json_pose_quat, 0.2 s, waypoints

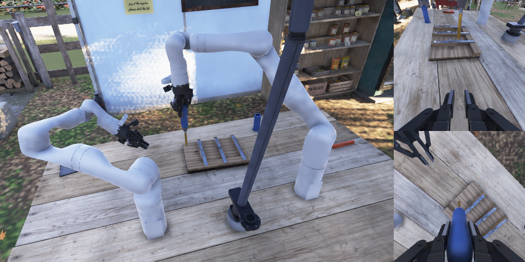R 422 123 1049, 0 -1 -100, 65 -76 1, 32. L 475 331 867, -25 -72 -64, -96 26 9, 18. Camera -545 268 1596, 81 -17 -56, -24 -97 -5
{"right": {"position": [0.422, 0.123, 1.049], "rotation": [0.005, 0.937, 0.349, 0.000], "gripper": 0.032}, "left": {"position": [0.475, 0.331, 0.867], "rotation": [0.360, 0.567, -0.706, 0.224], "gripper": 0.018}}

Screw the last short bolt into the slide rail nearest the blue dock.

{"right": {"position": [0.433, 0.083, 1.055], "rotation": [0.004, 0.937, 0.349, -0.001], "gripper": 0.022}, "left": {"position": [0.488, 0.381, 0.871], "rotation": [0.312, 0.602, -0.713, 0.180]}}
